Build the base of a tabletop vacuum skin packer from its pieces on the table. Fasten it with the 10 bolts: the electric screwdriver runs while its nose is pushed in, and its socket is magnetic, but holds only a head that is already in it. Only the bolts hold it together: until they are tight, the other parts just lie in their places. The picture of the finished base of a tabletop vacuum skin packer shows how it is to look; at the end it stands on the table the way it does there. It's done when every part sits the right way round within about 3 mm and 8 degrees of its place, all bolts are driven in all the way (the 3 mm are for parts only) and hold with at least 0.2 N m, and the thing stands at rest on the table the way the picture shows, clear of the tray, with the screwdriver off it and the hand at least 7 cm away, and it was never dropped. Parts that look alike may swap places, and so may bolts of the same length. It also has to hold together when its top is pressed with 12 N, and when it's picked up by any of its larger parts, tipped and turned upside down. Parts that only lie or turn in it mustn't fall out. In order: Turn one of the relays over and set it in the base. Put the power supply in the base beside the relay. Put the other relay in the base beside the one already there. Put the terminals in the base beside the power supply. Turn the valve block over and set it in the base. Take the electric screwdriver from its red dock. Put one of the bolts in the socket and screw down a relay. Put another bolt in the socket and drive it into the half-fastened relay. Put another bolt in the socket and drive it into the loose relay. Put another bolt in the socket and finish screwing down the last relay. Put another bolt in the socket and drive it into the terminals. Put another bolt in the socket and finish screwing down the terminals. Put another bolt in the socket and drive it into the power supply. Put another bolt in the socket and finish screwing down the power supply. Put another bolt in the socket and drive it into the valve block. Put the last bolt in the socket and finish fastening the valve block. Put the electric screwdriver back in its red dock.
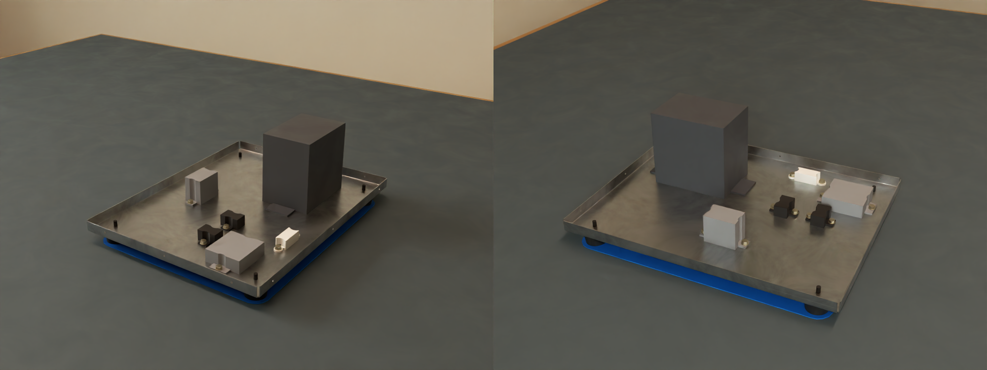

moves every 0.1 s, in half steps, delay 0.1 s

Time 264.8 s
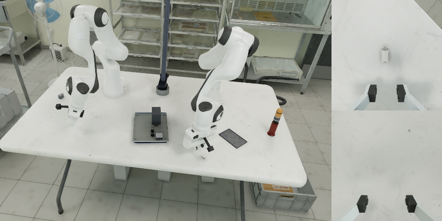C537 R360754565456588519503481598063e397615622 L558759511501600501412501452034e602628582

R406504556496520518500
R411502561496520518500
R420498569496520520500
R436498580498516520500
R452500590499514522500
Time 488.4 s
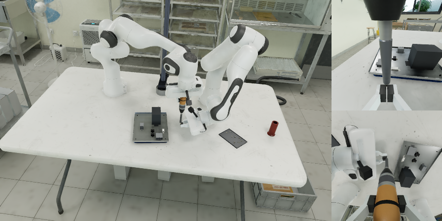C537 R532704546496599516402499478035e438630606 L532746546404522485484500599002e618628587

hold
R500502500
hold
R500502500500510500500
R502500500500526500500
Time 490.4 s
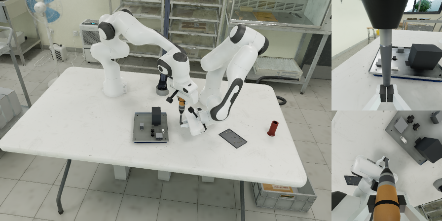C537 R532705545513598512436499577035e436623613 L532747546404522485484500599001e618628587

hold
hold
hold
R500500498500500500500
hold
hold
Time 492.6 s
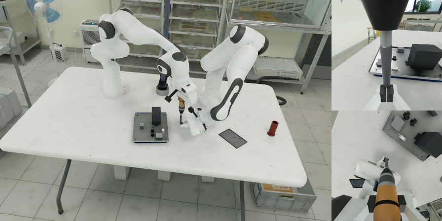C537 R532705545513599511441499580035e436623614 L532746546404522485484500599001e618628587

hold
hold
hold
hold
hold
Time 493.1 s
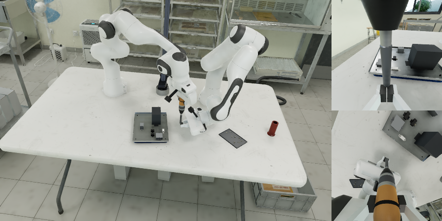C537 R532705545513599511441499580035e436623614 L532746546404522485484500599001e618628587

hold
hold
hold
hold
hold
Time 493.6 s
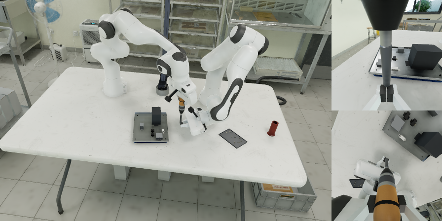C537 R532705545513599511441499580035e436623614 L532747546404522485484500599001e618628587

hold
hold
hold
R500496500
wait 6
L500502500500500500515
L500502500500500500511
hold
hold
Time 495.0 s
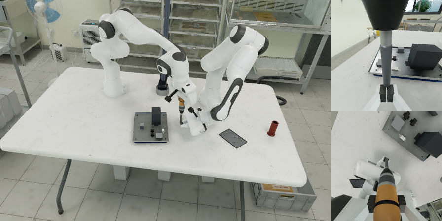C537 R532705545513599511440499580035e436623614 L532747546404522485484500599002e618628587

hold
hold
R500496500
hold
hold
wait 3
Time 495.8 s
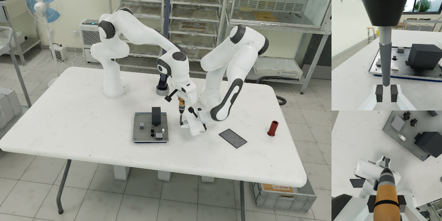C537 R532705545513599511441499580035e436622614 L532747546404522485484500599013e618629587

hold
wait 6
R500496500 L502498500
R498492500 L506498501
R492488500500496500500 L518498502
R484486501500488500500 L532496503501500496500
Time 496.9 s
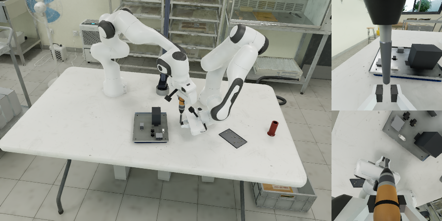C537 R532704545513599511440499580035e436622614 L534746546404522485484500599013e618628588

R465492501498472502500 L548498496506500489500
R441502500498454502500 L563504483510498480500
R422514500498442502500 L580510470515494468503
R414520500500436502500 L590514460521492458500
R416524502500432502500 L599516460525490452494
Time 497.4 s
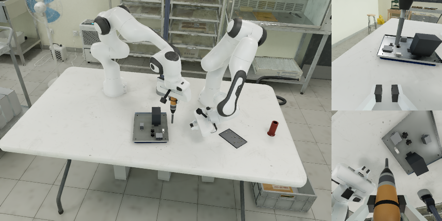C537 R516706546507599513411500545035e429618618 L552748540412545486480492598016e613619596

R414526500502432502500 L606516463525490450500
R416526500502434502500 L612514473523488450500
R418524499504438501500 L612512481521486449500
R433526500504448501500 L612514493519484451500
R453532500502466500500 L612516503517484450500
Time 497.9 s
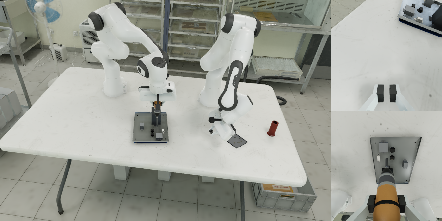C537 R494713546498599516401500487035e422615620 L582752534442581491463483591009e606614601

R475530501502480502500 L613518516517484450500
R490522500 L611516524515484448500
R498510500 L605518533513482450500
L598518539510482451500
L579522540509486459500
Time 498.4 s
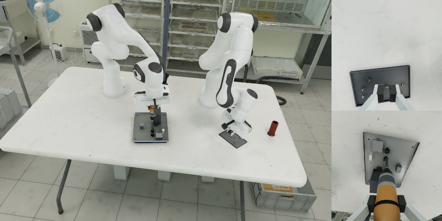C537 R490719546495599516402499479035e421616619 L609756540480598497444491583009e603613603

L555524530506490471500
L533522519504494480500
L514516509
L503510505501500496500
hold
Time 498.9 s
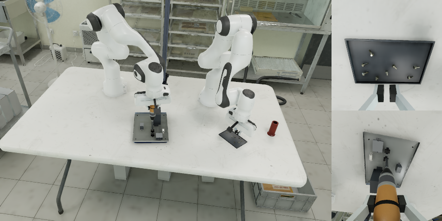C537 R491719546495599516402499479035e421616619 L620761546499600500438499578009e601614599

hold
hold
hold
hold
hold
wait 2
